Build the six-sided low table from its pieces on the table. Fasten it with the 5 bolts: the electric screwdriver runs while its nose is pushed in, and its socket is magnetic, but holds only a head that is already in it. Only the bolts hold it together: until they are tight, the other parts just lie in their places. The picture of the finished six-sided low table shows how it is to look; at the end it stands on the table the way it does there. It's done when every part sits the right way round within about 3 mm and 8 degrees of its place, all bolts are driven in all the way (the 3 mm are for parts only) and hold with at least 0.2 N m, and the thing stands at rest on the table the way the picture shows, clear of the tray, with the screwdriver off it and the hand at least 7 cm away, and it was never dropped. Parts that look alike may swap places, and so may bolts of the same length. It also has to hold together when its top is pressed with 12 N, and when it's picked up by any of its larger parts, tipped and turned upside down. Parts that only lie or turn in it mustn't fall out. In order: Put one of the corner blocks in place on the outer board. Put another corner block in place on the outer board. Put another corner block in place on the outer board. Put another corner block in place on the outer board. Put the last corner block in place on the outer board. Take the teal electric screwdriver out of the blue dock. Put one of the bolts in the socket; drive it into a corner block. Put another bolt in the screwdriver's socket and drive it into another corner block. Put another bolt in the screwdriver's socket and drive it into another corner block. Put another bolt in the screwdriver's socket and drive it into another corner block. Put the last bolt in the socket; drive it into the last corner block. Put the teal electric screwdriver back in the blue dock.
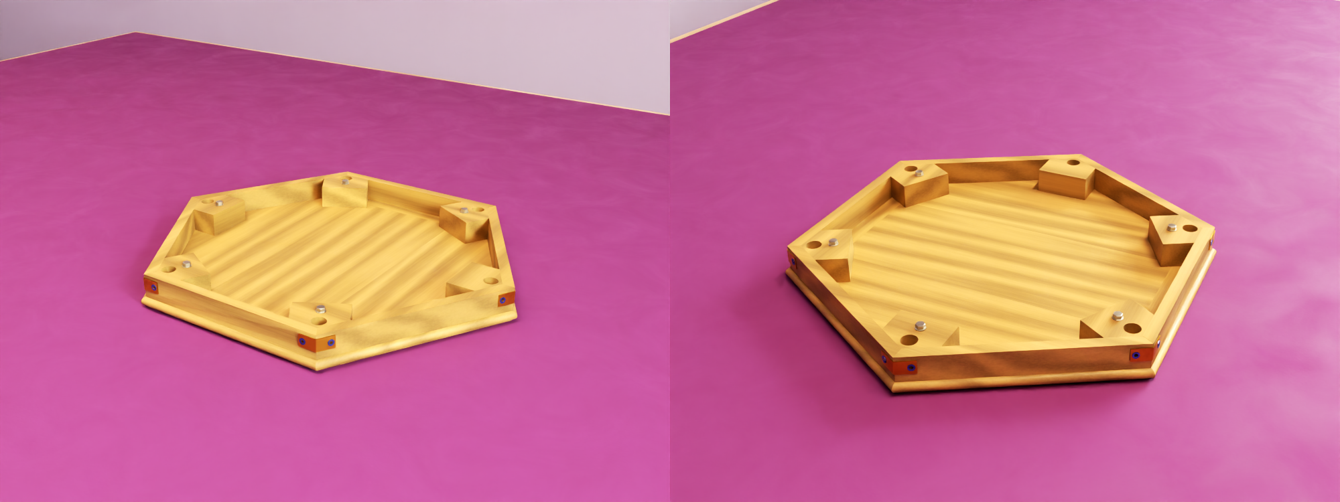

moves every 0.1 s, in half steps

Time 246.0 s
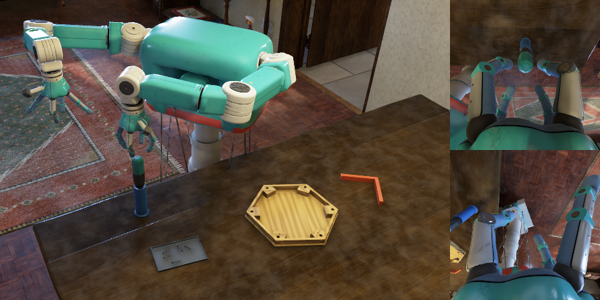C536 R374709575500600500498500600049t500469623i593500611m500531623r405500610e346671640 L438714542501600500479500402055t500535623i535500623m500466623r466500623e510671537

hold
hold
hold
hold
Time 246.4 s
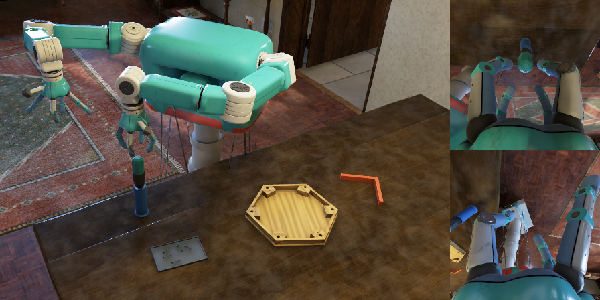C536 R374709575500600500498500600049t500469623i593500611m500531623r405500610e346671640 L438714542501600500479500402055t500535623i535500623m500466623r466500623e510671537

hold
hold
hold
hold
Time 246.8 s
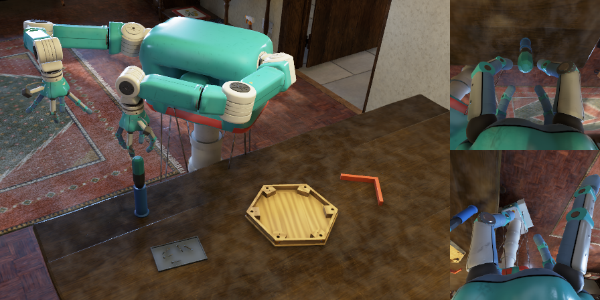C536 R374709575500600500498500600049t500469623i593500611m500531623r405500610e346671640 L438714542501600500479500402055t500535623i535500623m500466623r466500623e510671537

hold
hold
hold
hold
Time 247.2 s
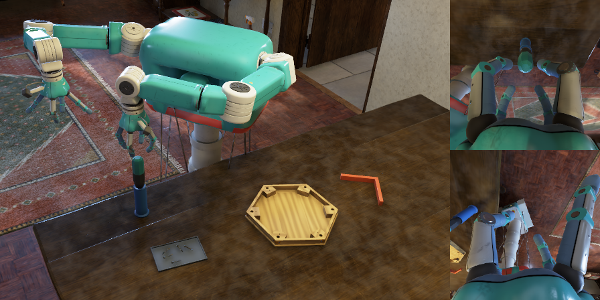C536 R374709575500600500498500600049t500469623i593500611m500531623r405500610e346671640 L438714542501600500479500402055t500535623i535500623m500466623r466500623e510671537

hold
hold
hold
hold
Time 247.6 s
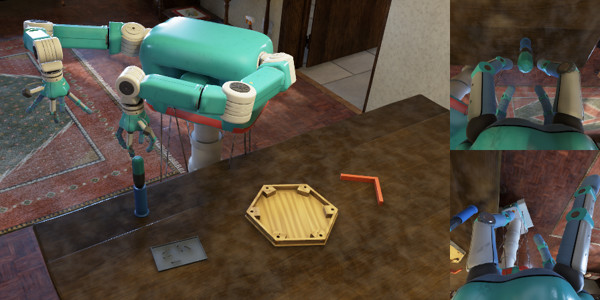C536 R374709575500600500498500600049t500469623i593500611m500531623r405500610e346671640 L438714542501600500479500402055t500535623i535500623m500466623r466500623e510671537

hold
hold
hold
hold
